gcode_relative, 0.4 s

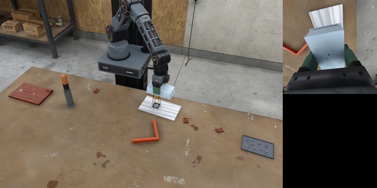R 381 376 148, 0 0 -100, -99 12 0, 67. Base. Camera 1387 611 979, -72 -24 -65, -32 95 0

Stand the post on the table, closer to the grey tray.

G91 G1 X0.4 Y-0.8 Z-0.8 A0.0 B0.0 C0.0 S86.1
